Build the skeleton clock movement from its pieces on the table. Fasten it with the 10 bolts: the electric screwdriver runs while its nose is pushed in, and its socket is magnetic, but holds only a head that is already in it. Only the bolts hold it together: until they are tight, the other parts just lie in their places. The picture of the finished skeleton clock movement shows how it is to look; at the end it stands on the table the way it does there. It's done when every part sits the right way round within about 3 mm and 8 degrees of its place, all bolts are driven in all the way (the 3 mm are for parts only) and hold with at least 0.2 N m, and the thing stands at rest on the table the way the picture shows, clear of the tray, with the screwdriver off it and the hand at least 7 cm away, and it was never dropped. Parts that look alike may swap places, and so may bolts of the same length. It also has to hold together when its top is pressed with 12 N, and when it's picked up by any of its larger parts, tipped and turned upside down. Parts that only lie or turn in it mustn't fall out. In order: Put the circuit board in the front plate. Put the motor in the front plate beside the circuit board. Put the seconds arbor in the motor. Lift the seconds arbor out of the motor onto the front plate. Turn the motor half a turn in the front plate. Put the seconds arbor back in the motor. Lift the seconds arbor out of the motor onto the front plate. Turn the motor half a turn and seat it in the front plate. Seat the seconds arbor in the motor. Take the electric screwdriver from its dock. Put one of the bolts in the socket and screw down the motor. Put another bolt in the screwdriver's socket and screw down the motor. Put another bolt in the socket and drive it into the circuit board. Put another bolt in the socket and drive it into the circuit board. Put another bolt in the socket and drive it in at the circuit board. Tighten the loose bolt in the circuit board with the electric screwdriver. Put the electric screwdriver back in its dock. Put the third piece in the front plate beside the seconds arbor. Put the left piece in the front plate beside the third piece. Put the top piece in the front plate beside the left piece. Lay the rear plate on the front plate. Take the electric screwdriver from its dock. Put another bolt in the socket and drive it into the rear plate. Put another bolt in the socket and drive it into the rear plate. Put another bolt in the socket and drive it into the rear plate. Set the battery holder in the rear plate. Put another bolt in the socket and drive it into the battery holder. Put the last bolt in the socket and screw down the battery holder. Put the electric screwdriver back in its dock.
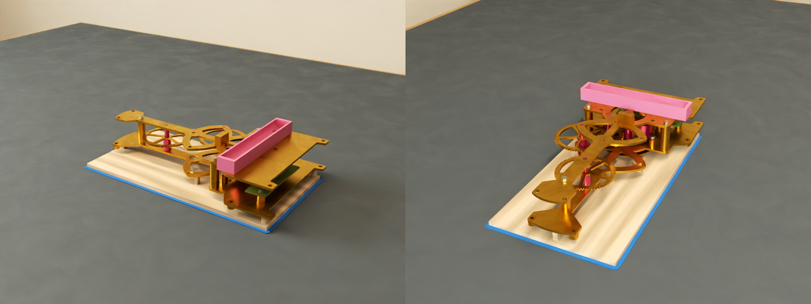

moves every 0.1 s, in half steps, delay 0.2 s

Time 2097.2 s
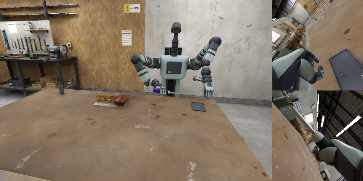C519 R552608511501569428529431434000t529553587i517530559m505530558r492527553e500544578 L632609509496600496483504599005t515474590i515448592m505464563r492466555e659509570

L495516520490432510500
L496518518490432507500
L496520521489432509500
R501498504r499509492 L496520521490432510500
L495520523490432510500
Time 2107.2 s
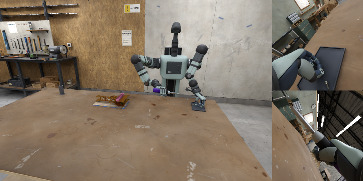C519 R552608511501569428529431434000t529553587i517530559m505530558r492527553e500544578 L625630514483597480434504575000t515468590i516457591m505462553r492464547e633523559

Lt500504500i499497500
Lt500508502i499492500m500501502r500501502
Lt500509502m500500505r500502505
Lt500508501m500500505r500502505
Lt500506501m500500505r500501505
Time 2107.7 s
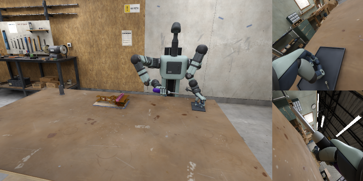C519 R552608511501569428529431434000t529553587i517530559m505530558r492527553e500544578 L625630514483596480434504575004t515473590i515451591m505463554r492465548e633523559

Lm500501504r500500504
Lt499503501m500501504r500500503
Ri501507488 Lt499502501
hold
Lt499501501
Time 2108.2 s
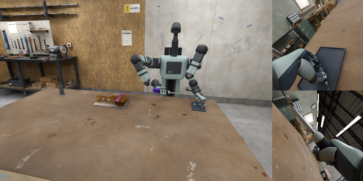C519 R552608511501569428529431434000t529553587i517530559m505530558r492527553e500544578 L625630514483596480434504575010t515478590i515448591m506464562r492466555e633523559

hold
Lt499500500
L501492501500502500500
L500478503500508500500t499499500
Rm501507489 L500474503499522499500t500498500
L501484501500544500500t501497500
L503494500501560501500t501497500
L503496497500568500500
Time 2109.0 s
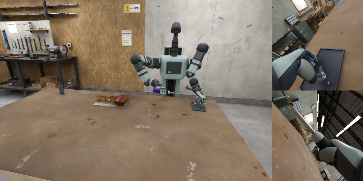C519 R552608511501569428529431434000t529553587i517530559m505530558r492527553e500544578 L624626514481597482444504583008t514476590i515448591m506464562r492466555e639519561

L503496497499570501500
L501496496499570501500t500499500
L500496497499570501500
Rm500508489 L500494497499572501500
L500494497500572500500
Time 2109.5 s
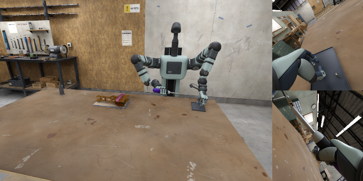C519 R552608511501569428529431434000t529553587i517530559m505530558r492527553e500544578 L625626514475597496502504600005t515474590i515448591m506464562r492466555e667520563

L499498499500572500500
L499498499501572501500
L497498497501570501500
L499498499500570500500
L499498499500570500500
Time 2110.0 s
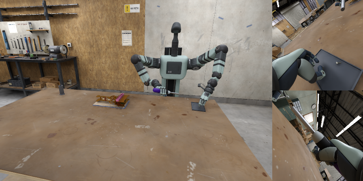C519 R552608511501569428529431434000t529553587i517530559m505530558r492527553e500544578 L624625513479597515568504573005t515473590i515448591m506464562r492466555e675526561

L497498500500570500500
Rm500508490 L496496499500570500500
L496496499500570500500
L496496501501568501500
L494496503501568501500
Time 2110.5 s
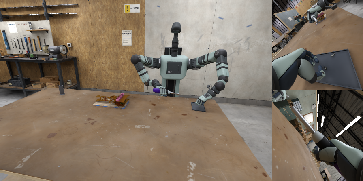C519 R552608511501569428529431434000t529553587i517530559m505530558r492527553e500544578 L624625512491597523598504522005t515473590i515448591m506464562r492466555e669536554

L494496503500570500500
L496498504500570500500
L496498504500568500500
L497496503500562500500
L497496503500550500500e462538491
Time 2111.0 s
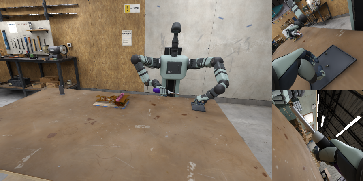C519 R552608511501569428529431434000t529553587i517530559m505530558r492527553e500544578 L623624512507597525590505458005t515473590i515448591m506464562r492466555e659551548

L497498506500538500500
Rm499508490 L497498506500528500500
Ri501508489 L499498504501518499500
L500498503501508499500
hold
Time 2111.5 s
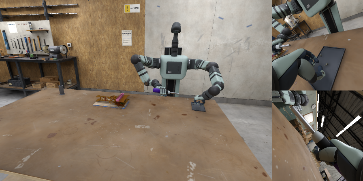C519 R552608511501569428529431434000t529553587i517530559m504530558r492527553e500544578 L622624512516597520567505426005t515473590i515448591m506464562r492466555e652557546

hold
Rm501508489
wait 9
Ri501507488
hold
hold
hold
hold
hold
hold
hold
hold
L500500506
L503504508499504501500
L507508513497506500500
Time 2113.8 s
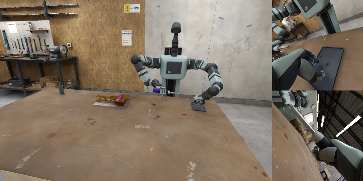C519 R552608511501569428529431434000t529553587i516530559m505530558r492527553e500544578 L622624512516597521566505425005t515473590i515448591m506464562r492466555e652558546

L510512518499508499500
L512516520499510499500
L509518514
L503514508
L500508506
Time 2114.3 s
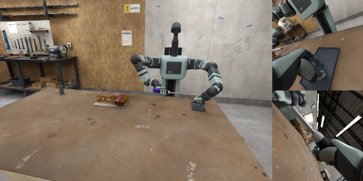C519 R552608511501569428529431434000t529553587i516530559m505530558r492527553e500544578 L625628515518597518561504421005t515473590i515448591m506464562r492466555e651557546

hold
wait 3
Ri502508488 L501496501
L503494500501502501500
hold
hold
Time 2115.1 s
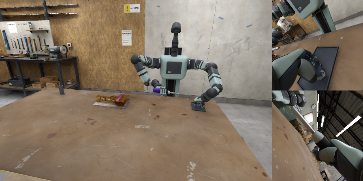C519 R552608511501569428529431434000t529553587i517530559m505530558r492527553e500544578 L625629515518597518561504421005t515473590i515448591m506464562r492466555e651558546

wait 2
Rm500508489
hold
L500502503
L500504503
L501504504
hold
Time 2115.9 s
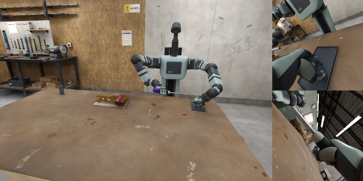C519 R552608511501569428529431434000t529553587i517530559m505530558r492527553e500544578 L625629515517597519560505420005t515473590i515448591m506464562r492466555e651559546

Ri501508488 L501500504
hold
L500500503
hold
hold
hold
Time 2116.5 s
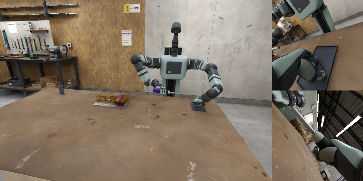C519 R552608511501569428529431434000t529553587i517530559m505530558r492527553e500544578 L625630515517597519560505420005t515473590i515448591m506464562r492466555e651559546

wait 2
Lt499498500i500503500
Rr500510493 Lt499496500i500505500
Lt500496500
Lt500497500i500505500
Lt500497500i500505500
Lt500497500i501505500
Rr499509492 L501500504t500497500
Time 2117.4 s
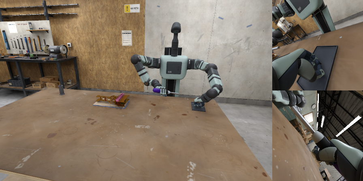C519 R552608511501569428529431434000t529553587i517530559m505530558r493527554e500544578 L625630515517597519560505420000t514468590i516455592m506464562r492466555e651559546

Lt500499499i500502499
Lt501497498i501504497m500500498r500500498
Lm500500497
Lt501495498i501505497r500500497
Lm500500497
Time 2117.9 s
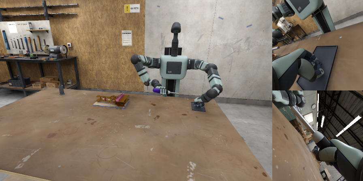C519 R552608511501569428529431434000t529553587i517530559m505530558r493527553e500544578 L625630515517597519560505420000t515468590i517457592m506463560r492466554e651559546

Lt500496498r500500498
Lt501494497i501506496m500500497r500500498
L501498504t501493497i501507496r500500498
L501496504t501492496i501508495m500500498r500499498
L500494503m500499499
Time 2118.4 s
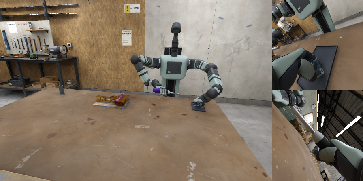C519 R552608511501569428529431434000t529553587i517530559m505530558r493527553e500544578 L625630515517597519560505420000t515467590i516457592m506463556r492466550e651559546

L500492503t501491495i501509494
Li501510493r500499499
Lt502490495i501511493m500500499
Rr499509492 Lt502489494i502511492
Li503512491m500500499r500500499
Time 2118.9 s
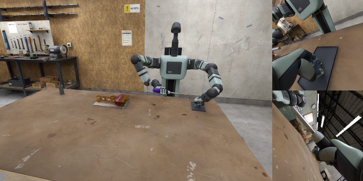C519 R552608511501569428529431434000t529553587i517530559m505530558r493527553e500544578 L625629515517597519560505420000t514467590i516457592m506462555r492464549e651558546

Lt503488493m500500499
hold
Lm500500499
Lr500499499
hold
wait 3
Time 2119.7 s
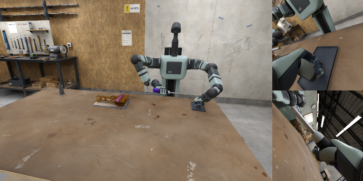C519 R552608511501569428529431434000t529553587i517530559m505530558r492527553e500544578 L625629515517597519560505420000t514467590i516457592m506463553r492463547e651558546

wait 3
Li503513490
Rm500508490r499509493 L500494503
R503500506 L500484503
R503502506 L501476504500498500500
R504502504 L501480504501494499500
R506500503 L499488504504490496500
R509500503 L497494506504484493500
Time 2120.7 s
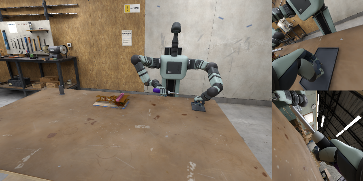C519 R552608511501569428529431434000t529553587i517530559m505530558r492527553e500545577 L625626515517597519561505421000t514467590i516457592m506463553r492463547e652556546

R510502501 L499496507504482493500
R511502503 L500496506505480491500e504494501
R510502504 L499496504507478493500
R510504504 L497496503507476493500
R511504503 L499496504507476490500
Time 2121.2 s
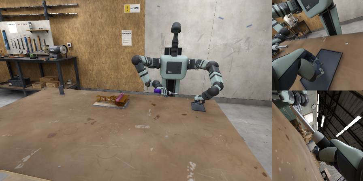C519 R555609511501569428529431434000t529553587i517530559m505530558r492527553e502546576 L624625516520594527573504432000t514467590i516457592m506463553r492463547e654554547

R510504507500502500500 L499498504507478490500e501492501
R510502507 L497496503505478491500
R511502505i501508489 L496494504505478491500
R511502503 L497496506507476490500
R511502503 L499498504507476490500
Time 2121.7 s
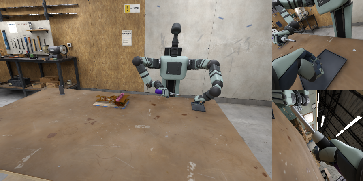C519 R557610511500569428528431434000t529553587i517530559m505530558r492527553e504548574 L624624516521591537586501450000t514467590i516457592m506463553r492463547e656551547

R511502503 L497496503505478491500
R510504504 L497496503507478493500
R509504503 L500496506508476491500
R511502503r499509492 L500496506507476490500
R513502504 L499496504505478491500
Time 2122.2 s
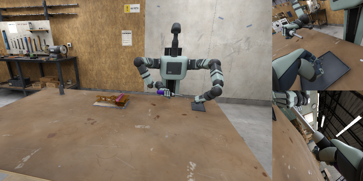C519 R560612510500569428528431434000t529553587i516531559m504530558r492527554e507550572 L623623517519586548595496470000t514467590i516457592m506463553r492463547e659550548

R510502507500502500500e505516491 L499498504505478491500
R509502505 L497498506507478490500
R509502503m500507489 L497498506507478490500
R511504503 L497500506507476493500
R511502503i502507488 L497496503507476493500
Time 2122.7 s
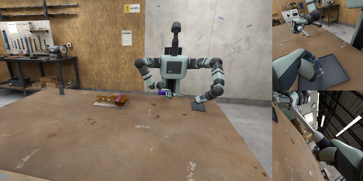C519 R563613510499569428528430434000t529553587i516531559m504530558r492527553e509552570 L622623518516581557599488490000t514467590i516457592m506463553r492463547e661547548

R510502504 L500498503507476490500
R509500503 L499496504507478490500
R509500503 L499494504505478491500
R509502505 L499496504505478491500
R510502504 L499498504507478490500
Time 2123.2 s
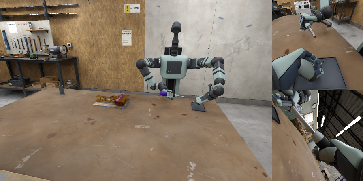C519 R566614509499569427528430434000t529553587i517530559m504530558r492527553e511553569 L622622518508575565597479513000t514467590i516457592m506463553r492463547e665545550

R510502507500502500500 L499498501507476490500
R510502507 L499496501505476491500
R510502507 L499496504505478491500
R510502504 L497496506508478491500
R510502504 L497496506508476491500
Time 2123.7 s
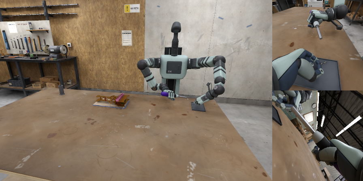C519 R568615509499569427527430434000t529553587i517530559m504530558r492527553e514555567 L621622518500571570591470530000t514467590i516457592m506463553r492463547e668543551

R510502504 L499496504505476491500
R510502504i501508488 L499496504505478491500
R509502503 L499496507507478490500t503488494
R510502504 L497496506507478490500e511502505
R510502504 L497496503507476490500
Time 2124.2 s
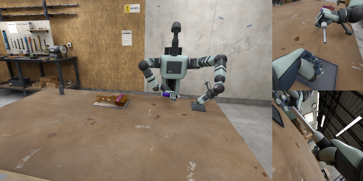C519 R571616509499569427527430434000t529553587i517530559m504530558r492527553e516556566 L620621519491567574580461546000t514467590i516457592m506463553r492463547e672541553

R509502505r500510493 L499498504507476490500
R509500505m501508490 L500496506505478491500t503488493
R510504507501502499500 L500498506505478491500
R513504507 L499496504505478491500
R511502505r499509492 L497496506508478491500
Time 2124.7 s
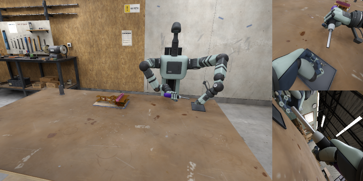C519 R574617509499569428526430433000t529553587i517530559m505530558r493527554e518557565 L620621520479563575563450560000t515467591i516457592m506463553r492463547e676540555

R507502504 L497496506508476491500
R507502504 L499496504507476490500
R509502505m500508490 L499494507507478490500
R510502507 L499494507507478490500
R510500507500500500500 L500496506505478491500
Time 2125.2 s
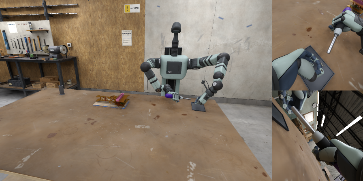C519 R577619509498569428526430433000t529553587i517530559m505530558r493527553e521559564 L619620521468560573544441568000t515467591i516457592m506463553r492463547e678538557

R509500505 L499498504505476491500
R509500505 L497496506505476491500
R509500505 L497496506505480491500
R507500507 L499496504507482493500
R504498507 L499498504506484494500
